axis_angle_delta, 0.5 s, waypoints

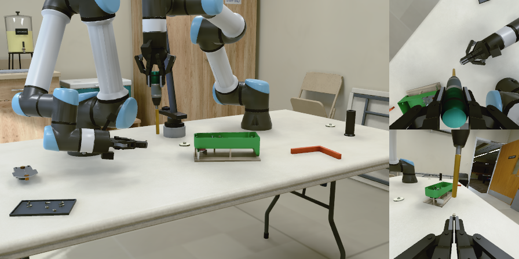R 411 -351 97, 22 96 -15, 97 -20 10, 2. L 420 -290 307, 1 0 -100, -71 -71 -1, 33. Camera 1699 -910 452, -84 50 -21, 51 86 0

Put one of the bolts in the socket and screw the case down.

right position: 0.1 4.2 0.3; rotation: 0.51 0.74 -0.43 6.5; gripper: 0.0
left position: 0.0 0.0 0.1; rotation: 0.30 0.30 0.91 0.5; gripper: 2.3
